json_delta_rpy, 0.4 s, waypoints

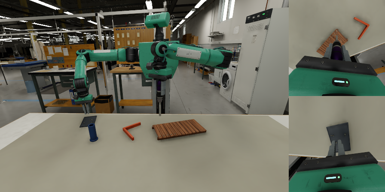R 518 -470 91, 1 4 -100, 33 -94 -4, 8. L 633 54 292, 0 0 -100, -55 -83 0, 29. Base. Camera 1316 118 515, -92 -20 -33, -19 98 -4

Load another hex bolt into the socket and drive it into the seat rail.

{"right": {"position": {"x": -1.5, "y": -36.3, "z": -34.7}, "rotation": {"roll": -2.5, "pitch": 0.9, "yaw": -5.2}, "grip": 0.08}, "left": {"position": {"x": 0.1, "y": 0.1, "z": 0.6}, "grip": 0.00}, "base": {"forward": 0.0, "left": 0.1, "turn_left": 0.0}}
